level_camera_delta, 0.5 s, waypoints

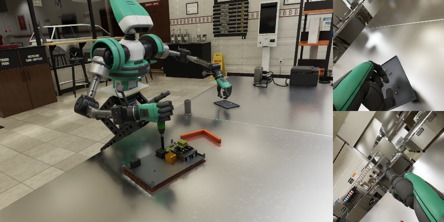R 9 271 888, 87 -6 48, 47 -11 -87, 0, tips 66 95 80, 22 46 77, 5 44 76, -11 41 75, -29 45 75. L 341 454 1496, 0 100 0, -48 0 88, 5, tips 17 -32 106, 18 -61 108, 7 -43 74, -10 -40 66, -21 -39 60. Base. Camera 484, -2 32 95, 100 6 0

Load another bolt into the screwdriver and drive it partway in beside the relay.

R500504500500500500500t498500500i500500497m500501497r500501498l500500499 L500500500500500500501t500500500i500500500m499500499r500499499l500500500 B500500500
